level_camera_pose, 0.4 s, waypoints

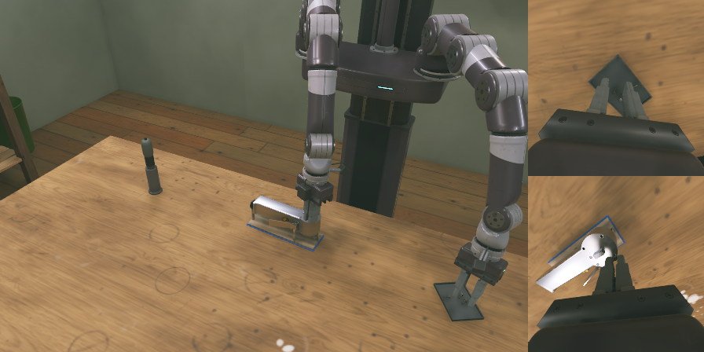R 121 751 899, -5 100 -3, 59 0 -81, 8. L 478 819 681, -17 97 -16, -67 1 74, 27. Base. Camera 861, -1 56 83, 100 1 0
R530688475495600497559500419008 L619705420483597484433501574027 B500500500

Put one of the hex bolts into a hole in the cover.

R531688475495600497559500419000
